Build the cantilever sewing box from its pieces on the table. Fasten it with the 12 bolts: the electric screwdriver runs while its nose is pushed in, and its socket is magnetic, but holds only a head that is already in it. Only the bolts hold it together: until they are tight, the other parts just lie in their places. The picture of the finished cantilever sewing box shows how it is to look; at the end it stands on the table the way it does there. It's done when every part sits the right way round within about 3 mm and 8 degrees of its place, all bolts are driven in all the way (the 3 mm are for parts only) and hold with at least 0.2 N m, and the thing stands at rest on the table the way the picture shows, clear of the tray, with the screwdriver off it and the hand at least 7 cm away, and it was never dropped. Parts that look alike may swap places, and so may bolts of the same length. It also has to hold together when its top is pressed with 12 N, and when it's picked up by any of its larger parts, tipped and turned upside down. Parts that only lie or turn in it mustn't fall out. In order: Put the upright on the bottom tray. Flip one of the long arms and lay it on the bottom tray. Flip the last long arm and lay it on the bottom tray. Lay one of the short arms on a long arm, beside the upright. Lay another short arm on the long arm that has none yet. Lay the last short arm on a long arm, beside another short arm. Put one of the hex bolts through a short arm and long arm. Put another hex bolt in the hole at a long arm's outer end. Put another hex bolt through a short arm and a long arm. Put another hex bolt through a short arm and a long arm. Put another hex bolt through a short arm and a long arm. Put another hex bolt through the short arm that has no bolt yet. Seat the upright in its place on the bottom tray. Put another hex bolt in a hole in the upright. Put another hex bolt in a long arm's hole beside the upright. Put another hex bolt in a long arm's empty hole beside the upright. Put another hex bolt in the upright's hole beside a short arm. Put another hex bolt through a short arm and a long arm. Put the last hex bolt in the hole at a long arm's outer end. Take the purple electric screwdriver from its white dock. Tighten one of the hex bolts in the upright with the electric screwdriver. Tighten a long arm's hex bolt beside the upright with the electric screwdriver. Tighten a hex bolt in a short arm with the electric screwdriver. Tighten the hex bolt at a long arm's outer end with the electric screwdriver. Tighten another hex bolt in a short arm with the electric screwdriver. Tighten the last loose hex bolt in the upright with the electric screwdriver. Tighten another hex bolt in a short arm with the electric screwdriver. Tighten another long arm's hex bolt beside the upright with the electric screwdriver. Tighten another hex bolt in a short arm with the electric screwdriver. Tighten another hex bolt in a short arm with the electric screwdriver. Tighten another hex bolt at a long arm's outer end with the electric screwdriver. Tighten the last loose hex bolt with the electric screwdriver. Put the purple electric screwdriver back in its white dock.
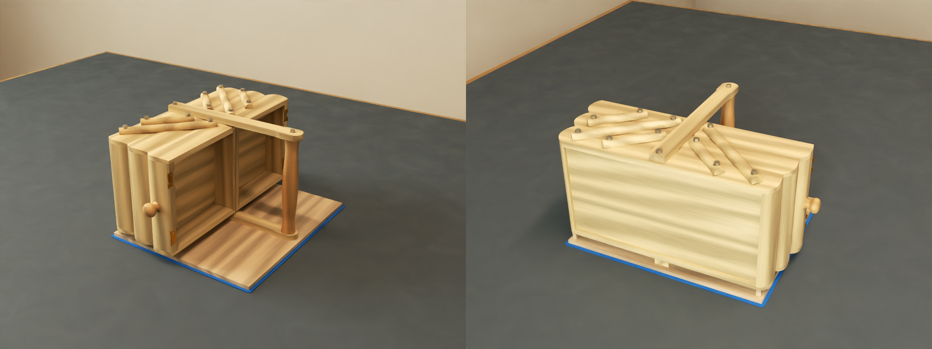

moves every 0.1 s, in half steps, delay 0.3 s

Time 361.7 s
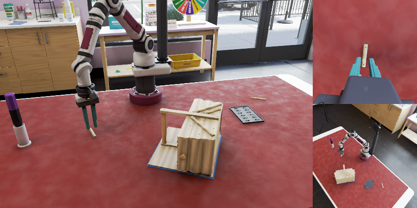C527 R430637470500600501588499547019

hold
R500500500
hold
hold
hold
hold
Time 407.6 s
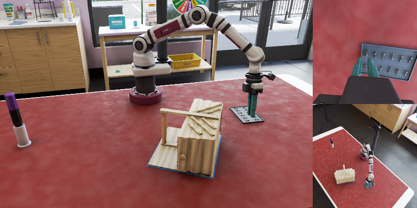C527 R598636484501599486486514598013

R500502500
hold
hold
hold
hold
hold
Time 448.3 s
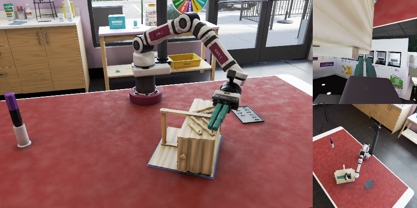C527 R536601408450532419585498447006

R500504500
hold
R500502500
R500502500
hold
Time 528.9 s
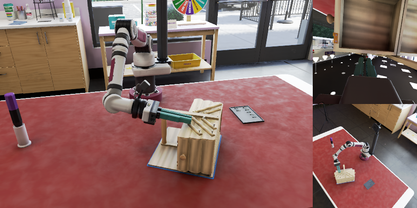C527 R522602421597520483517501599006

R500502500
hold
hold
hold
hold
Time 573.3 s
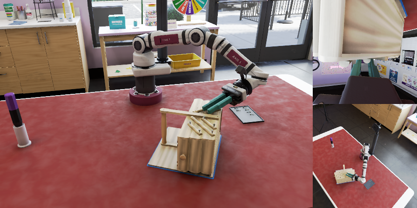C527 R538603441416527454548499412020

R502496500
R504482500500500498500
R508466504502498494500
R513454515503496486500
R521452529505492478500
R538472552511488473500
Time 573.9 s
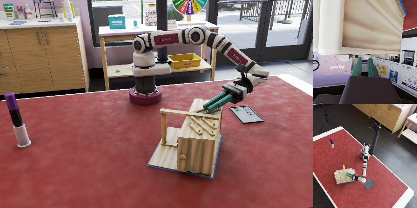C527 R539601441416529454548499412013

R555496574517482471500
R562518581519484469500
R562532579520488465500
R561542577520492463500
R561544577520496461500
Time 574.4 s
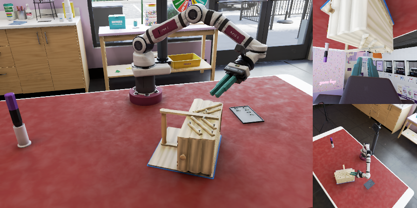C527 R548594453430550448557495418013

R560544579520502459500
R558544582520506457500
R560544581520508455500
R560542579522512455500
R560544581522518457500
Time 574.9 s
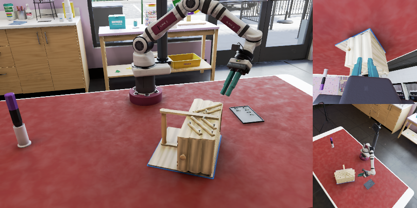C527 R563604474454577456559489420013

R562546581522520459500
R560552579524524463500
R555558576524528465500
R549570566525534469500
R538578552523536473500
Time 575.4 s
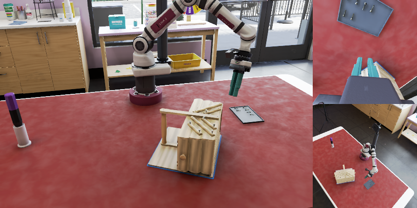C527 R578616495481595475542485411013

R525574533519536481500
R515562517515530487500
R506546506510520492500
R500532500506508496500
R500518498
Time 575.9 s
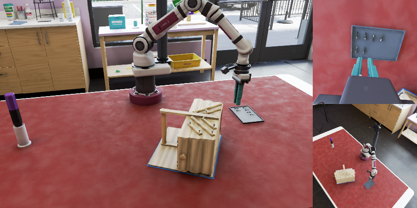C527 R587634508498600496511496401013

R500512498
R500506500
hold
hold
hold
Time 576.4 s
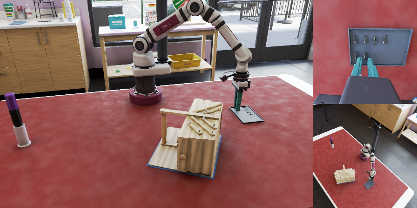C527 R588640508501600500506500400013

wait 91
R500496500
R500478500500500498500
R500456498498498498500
R494432492498494496500
R485416483498494496513
R471412467498498496500
R456416452498502498500
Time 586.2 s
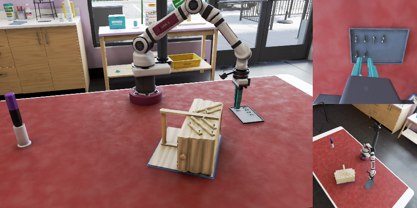C527 R588635508502600499506499400013

R441432437498508500500
R431450429500512502500
R425464425502514506500
R422470421502516506500
R422474419500516506500
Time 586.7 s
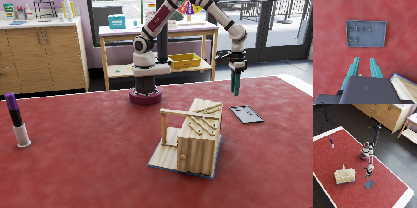C527 R579614498506600497506497400026

R422474419500516506500
R422474419500518504500
R420476419500518502500
R420476419498516502500
R420474419498516502500
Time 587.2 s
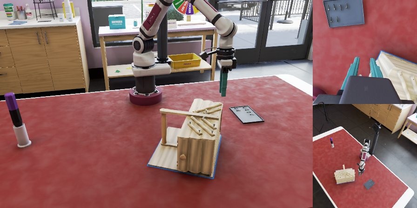C527 R560606478503600499493499400026

R420474419496516502500
R422478419496516502500
R422484419496514502500
R426492421498514502500
R441510437502510502500
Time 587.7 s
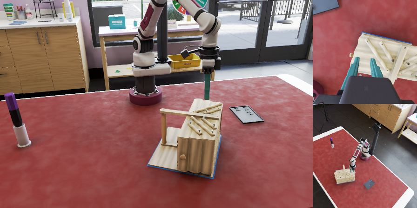C527 R540599458503600498478499402026

R460526458504506502500
R477530479
R490528492500500502500
R498520498
R500512498
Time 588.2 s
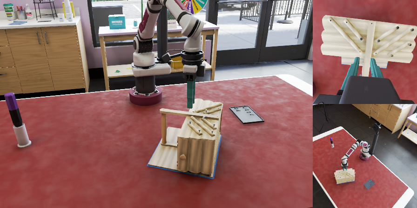C527 R524599441502600499468500405026

hold
R500502500
hold
hold
hold
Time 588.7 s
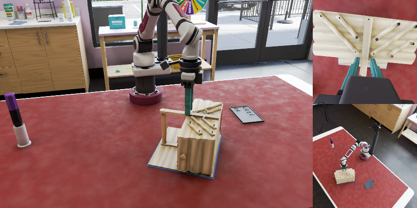C527 R523603440501600499468500405026

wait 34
R500506500
R500512500
R500512500500500502500
R498510500
R500508500
R500506500500500500474
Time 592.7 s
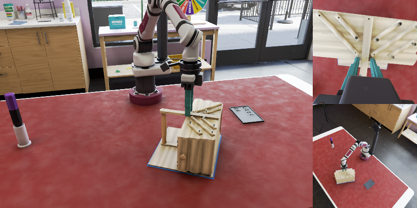C527 R523605440501600499468500405026

hold
hold
hold
hold
hold
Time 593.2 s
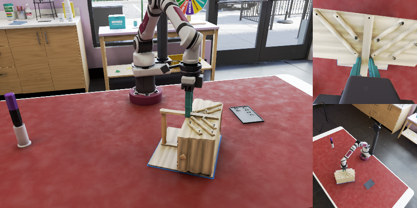C527 R523607440500600499468499405017

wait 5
R500498500
R500486502500502500500
R500470504
R500476502
R500496500502502500500
R500508500
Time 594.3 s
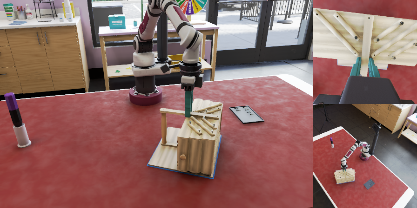C527 R523606440500600499468499405017

R500510500500500500500
R502510500
R502508500
hold
hold
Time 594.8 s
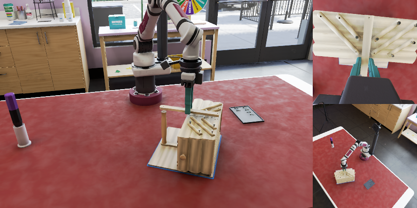C527 R523604440500600500467500406017

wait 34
R500502502500500498500
R500504502
R500504500
R498506500
hold
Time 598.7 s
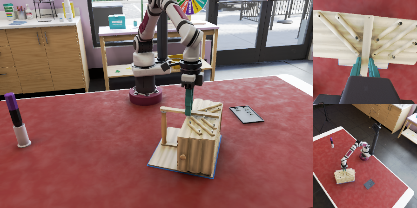C527 R523605440501600500467500406017

R500504500
R500504500
R500504500
hold
hold
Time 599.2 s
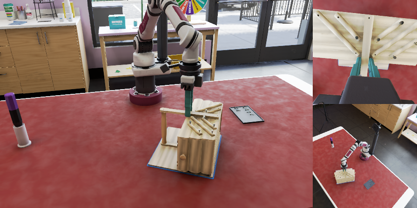C527 R523606440501600500467500406017

hold
hold
hold
hold
hold
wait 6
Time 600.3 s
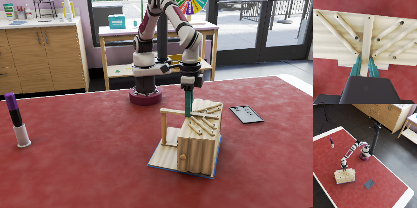C527 R523606440501600499467500406017

hold
hold
hold
hold
hold
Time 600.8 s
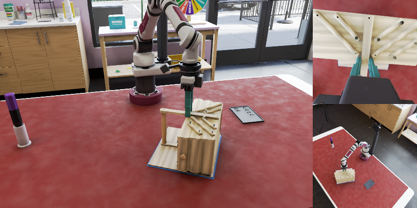C527 R523606440501600499467500406017

hold
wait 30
R500502500500500500514
R500502500500500500507
hold
R500488500
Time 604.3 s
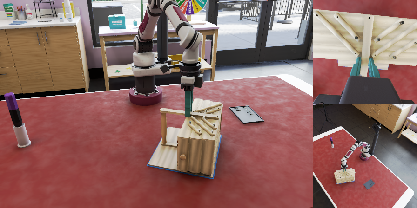C527 R523606440501600499467500406017

R502470500498500498500
R510452510492500496500
R525442527488498495489
R544452546490494496500
R563474563496490496500
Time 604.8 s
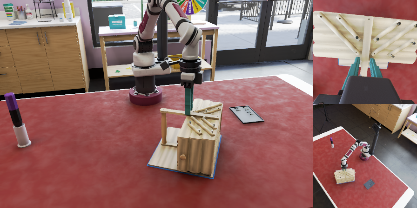C527 R523603440502600498467499406024

R573498573500488498500
R573514573502486498500
R573524573504484498500
R575526573504482498500
R575526577504482498500
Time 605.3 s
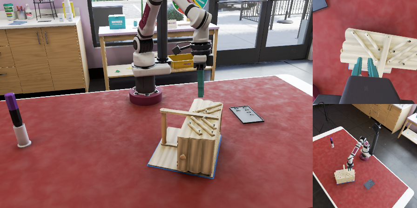C527 R537595455505600492474493404013

R576526579502484498500
R574526579502484496500
R573528577502482496500
R576528579502482496500
R576528579502484496500
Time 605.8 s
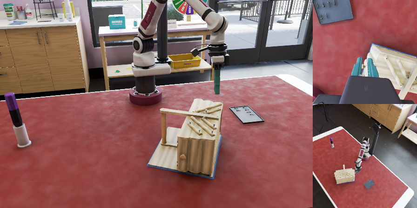C527 R556602474507600494488494401013

R574530579502484494500
R571536575502484494500
R567548567502486496500
R563560561504490498500
R550574550506494500500
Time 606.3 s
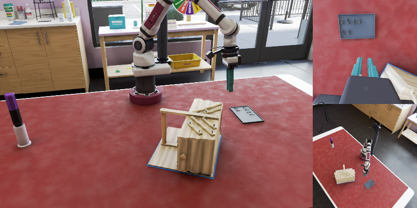C527 R574609494510599495503495400013

R538586536506500502500
R525584523504504502500
R513574513504504502500
R506554506502504502500
R502538504
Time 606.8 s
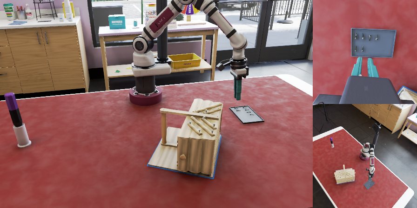C527 R587627507509600499508498400013

R500524502
R498516500
R500510500
hold
hold
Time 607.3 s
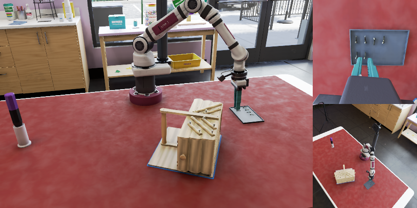C527 R588638509508600500506499400013

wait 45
R498504500
R498510500
R498512500502500500500
R500508500
R500506498
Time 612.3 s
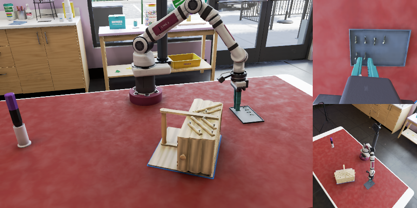C527 R588640509508600500506499400013

R500504498500498500487
R500502500
hold
hold
hold
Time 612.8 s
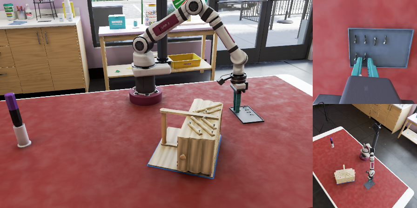C527 R588642508508600501507500400009

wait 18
R500488500498498500500
R498468500496494500500
R490446492490486504500
R475430485484480509500
R459426472479478513500
R440428461477478519500
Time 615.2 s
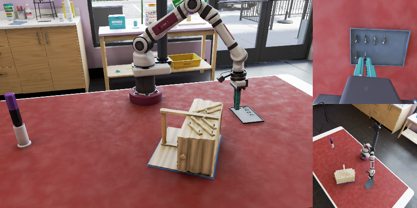C527 R587637508508600499510498401006

R428436449475480523500
R421444441475482527500
R417450440475484531500
R415452440473486533500
R413454442473488533500
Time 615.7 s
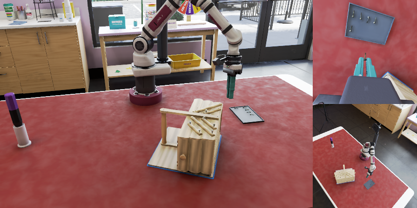C527 R574620499497598480530482406006

R413454442473488533500
R413454442474488535500
R413454442472490537500
R415456442472492537500
R417458442474494537500
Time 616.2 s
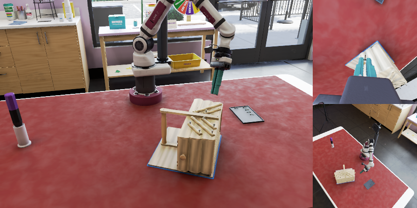C527 R552607484476588458548473416006

R417458440476494539500
R417456440476496539500
R415456440476498537500
R413454438476498537500
R413460438478500537500
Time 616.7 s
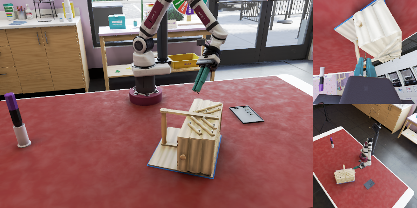C527 R531597468455565439562473426006

R413468438480502539500
R421492443486500541500
R436522455494498540500
R459540472499496534500
R479540489503492526500
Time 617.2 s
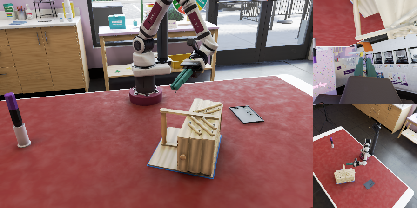C527 R509587452439536429570481431006

R494532496503494516500
R498524500
R500516500
R500512500
R500510500
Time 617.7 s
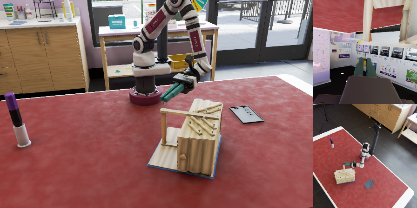C527 R502596447435520427575498434006

R500508500
hold
R502502500
hold
R500500500
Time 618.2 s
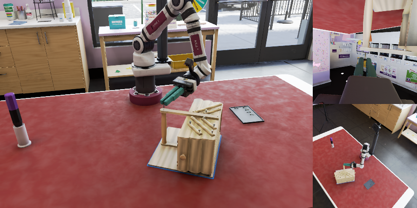C527 R502598447435521427575498434006

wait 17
R498504500
R498506500
R498506500
R500504500
R500506500
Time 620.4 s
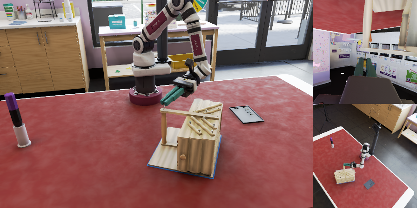C527 R502599447435521427575498434006

hold
R500506500
R500506500
R500506500
R500504500
